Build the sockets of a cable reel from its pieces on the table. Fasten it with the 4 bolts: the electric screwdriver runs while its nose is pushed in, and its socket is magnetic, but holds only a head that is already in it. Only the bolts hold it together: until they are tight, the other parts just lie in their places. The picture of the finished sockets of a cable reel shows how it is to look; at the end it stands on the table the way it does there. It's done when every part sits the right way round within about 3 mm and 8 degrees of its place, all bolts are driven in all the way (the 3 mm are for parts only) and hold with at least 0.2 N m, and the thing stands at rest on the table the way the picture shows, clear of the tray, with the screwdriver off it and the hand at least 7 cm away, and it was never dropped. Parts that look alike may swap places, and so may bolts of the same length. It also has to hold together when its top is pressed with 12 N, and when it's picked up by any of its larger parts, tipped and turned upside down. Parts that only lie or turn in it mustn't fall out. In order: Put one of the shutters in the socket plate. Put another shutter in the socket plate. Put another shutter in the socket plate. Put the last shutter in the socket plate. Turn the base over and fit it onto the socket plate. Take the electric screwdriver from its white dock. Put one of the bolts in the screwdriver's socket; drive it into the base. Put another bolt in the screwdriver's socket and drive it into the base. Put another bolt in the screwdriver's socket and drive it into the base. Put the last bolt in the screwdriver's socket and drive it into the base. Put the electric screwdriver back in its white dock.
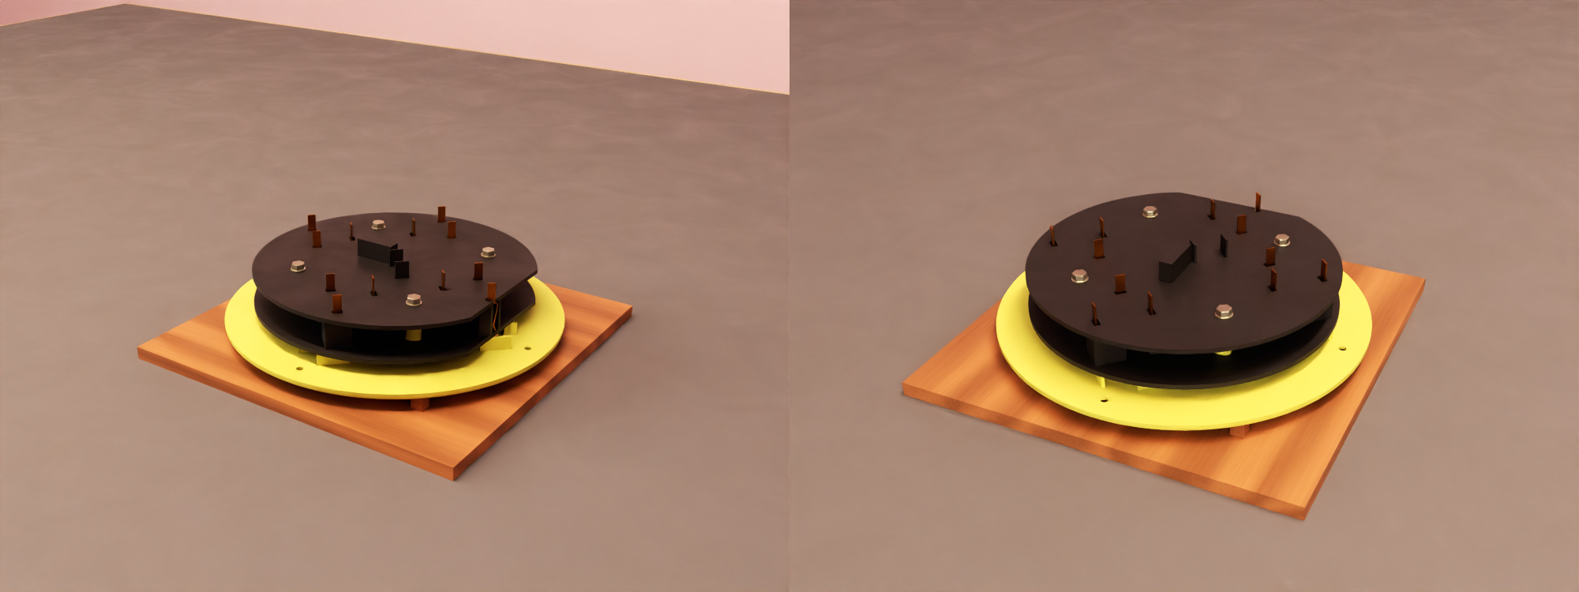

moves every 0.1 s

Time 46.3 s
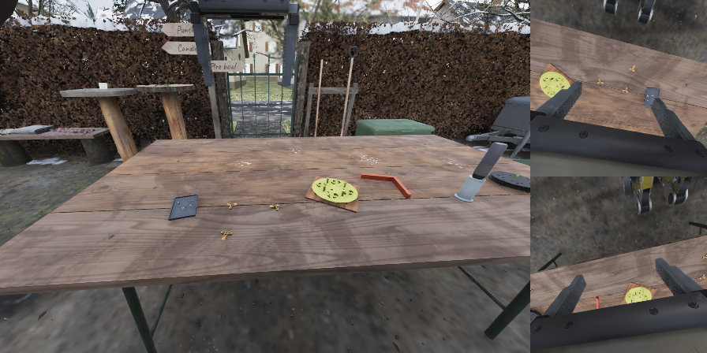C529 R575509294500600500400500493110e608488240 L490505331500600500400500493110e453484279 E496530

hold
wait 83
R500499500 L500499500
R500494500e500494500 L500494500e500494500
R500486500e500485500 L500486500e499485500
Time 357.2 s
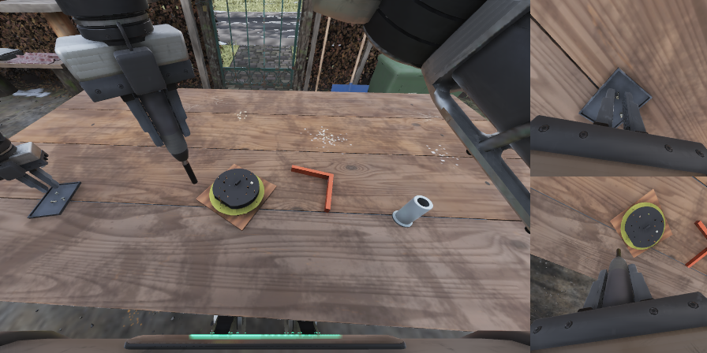C550 R459546308500600500580500559031e530504301 L340606326500600500581500559014e374534265 E500550

L498499502500507500500
L499500500
hold
hold
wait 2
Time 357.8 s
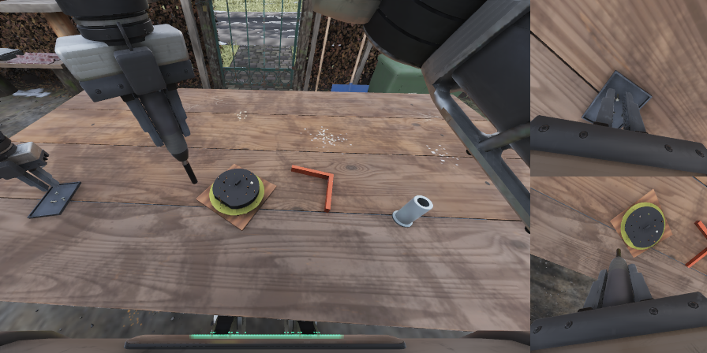C550 R459546308500600500580500559031e530504301 L339606327500600500584500554014e374534266 E500550

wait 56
L500500500500500500496
hold
hold
L500502500500497500500
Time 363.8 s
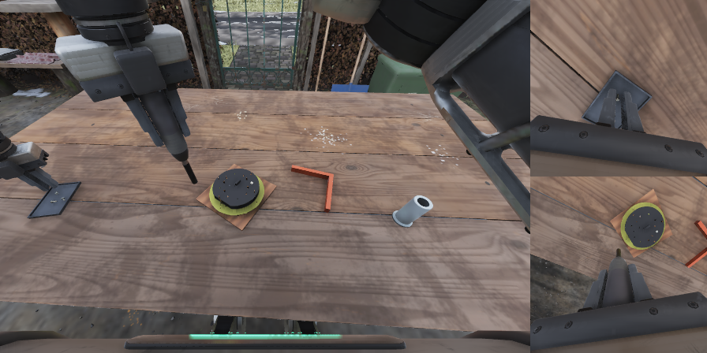C550 R459546308500600500580500559031e530504301 L339606327500600500584500554010e374534266 E500550

L501505500500494500500
L501506500500494500500
L500506500500495501500
L500505500500496501500
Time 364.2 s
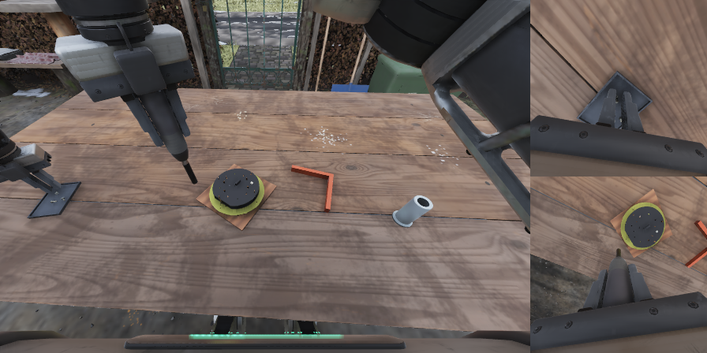C550 R459546308500600500580500559031e530504301 L339609327500600500580500561010e375535266 E500550

L500505500
L500504500
L500503500
L500503500
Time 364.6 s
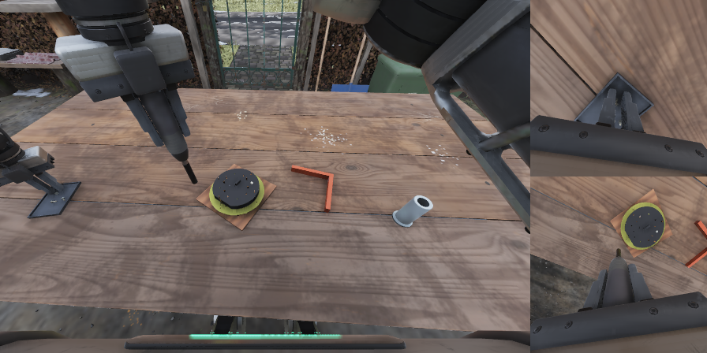C550 R459546308500600500580500559031e530504301 L340610327500600500579500562010e375536267 E500550

L500503500
L499502500
L499502500500500500497
hold
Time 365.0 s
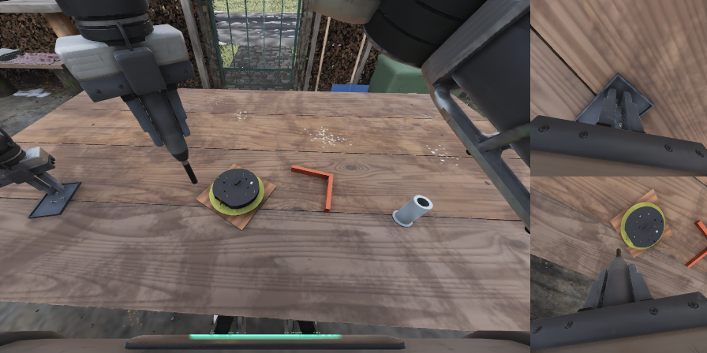C550 R459546308500600500580500559031e530504301 L339611327500600500579500562011e375536267 E500550

L499502499500500500497
hold
hold
L501495499
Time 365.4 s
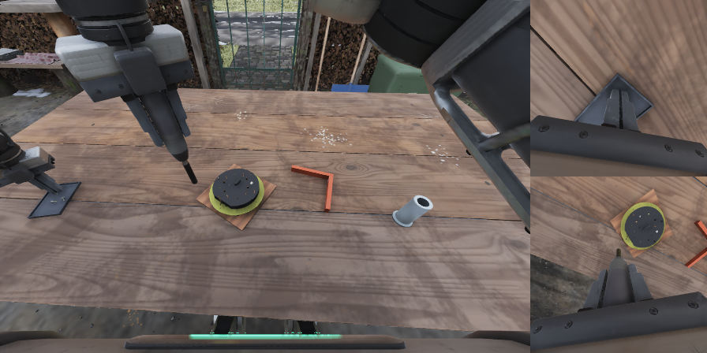C550 R459546308500600500580500559031e530504301 L339611327500600500579500562002e375536267 E500550

L503485498500500499500
L514475497501496495505
L529472495502492490500
L540475493501489486500
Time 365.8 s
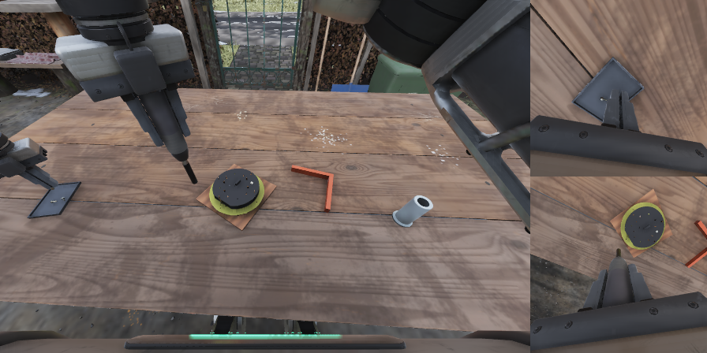C550 R459546308500600500580500559031e530504301 L346602326507600502574493566002e372532260 E500550

L545480491500487484500
L549483490500487482500
L552484489499487481500
L552485490498487481500
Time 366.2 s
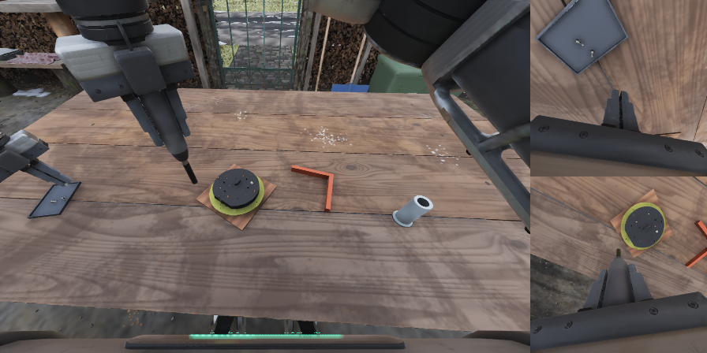C550 R459546308500600500580500559031e530504301 L367594322531595506556476580002e369531249 E500550

L551486492497487481500
L552487491496487481500
L553488490496488480500
L553489491495488480500
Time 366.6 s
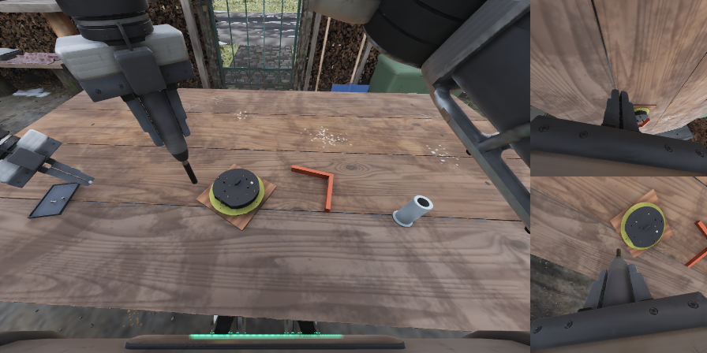C550 R459546308500600500580500559031e530504301 L390588318555583510531468589002e367531241 E500550

L553490491494488480500
L552492491493489480500
L551492491492490480500
L551493492492491480500
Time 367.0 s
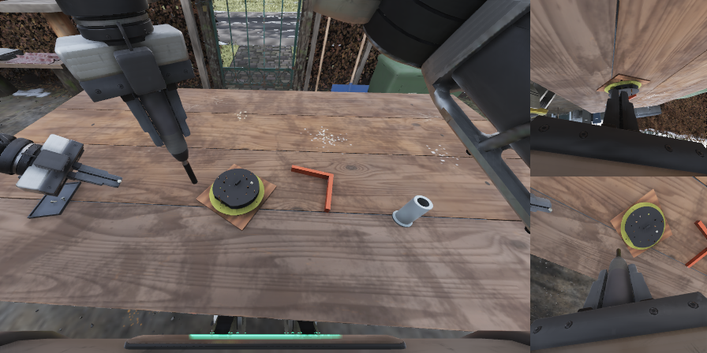C550 R459546308500600500580500559031e530504301 L413584314575565514507472596002e367531237 E500550

L551495493492491479500
L551495492491492479500
L551496491490493480500
L550497491490494481500
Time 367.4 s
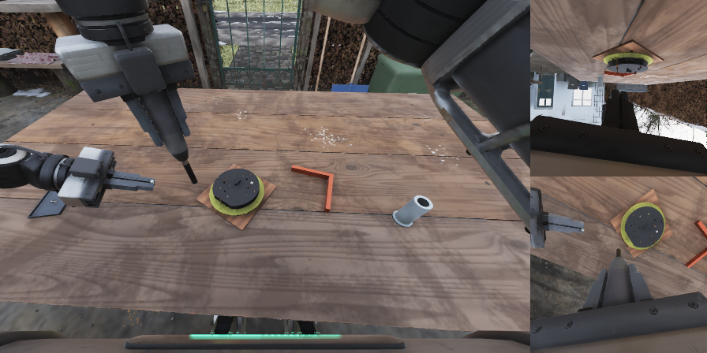C550 R459546308500600500580500559031e530504301 L436581311589542517488486598002e367532238 E500550

L547498493491496482500
L541500496493497487500e502504520
L534502498495498492500
L525502499498499495500
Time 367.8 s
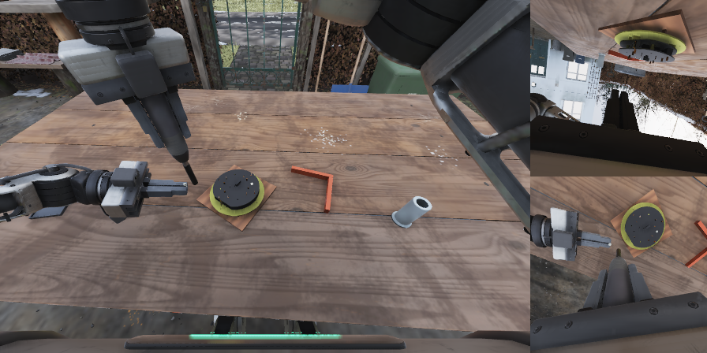C550 R459547308500600500580500559031e530504301 L454582309595524517482499598002e368535245 E500550

L517502501
L509501501
L503500500
hold
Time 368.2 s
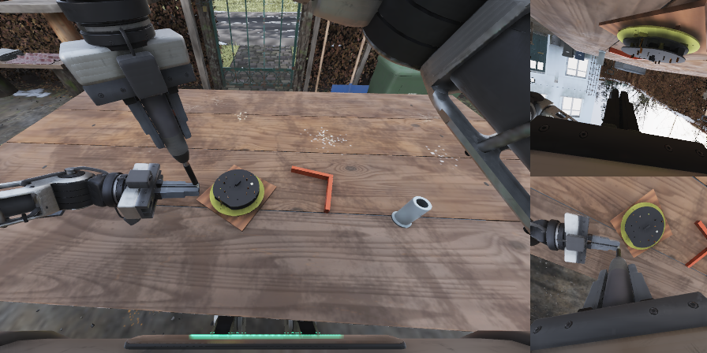C550 R459547308500600500580500559031e530504301 L459582309596522518482500598002e369537248 E500550

hold
hold
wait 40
L501498499
L501496497
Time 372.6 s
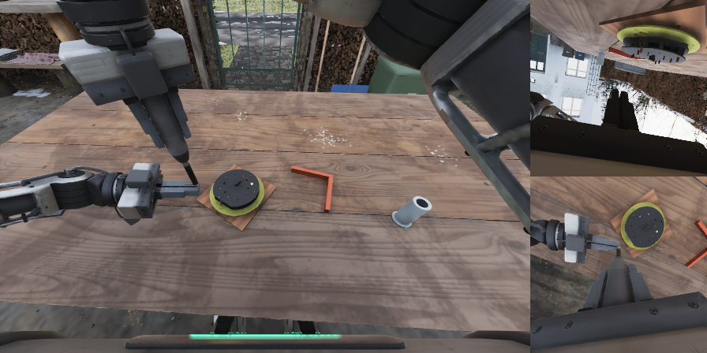C550 R459547308500600500580500559031e530504301 L459582309596523518482500598002e369536248 E500550

L501495497
L500496498
L500497499
hold
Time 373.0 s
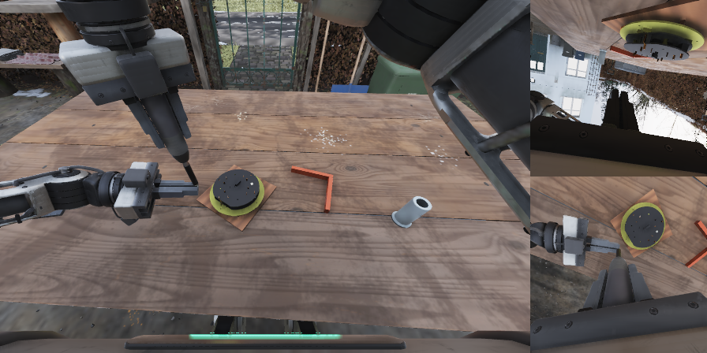C550 R459547308500600500580500559031e530504301 L460580308596523518482500598002e368536247 E500550

hold
hold
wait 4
L500499500500500497500
L501498500500500495500
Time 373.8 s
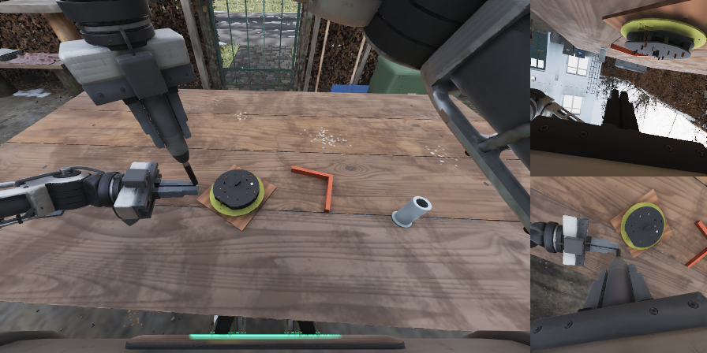C550 R459547308500600500580500559031e530504301 L460580308596520518482501598002e368536247 E500550

L501496500
L500494500500500499500
L500491500
L500490500
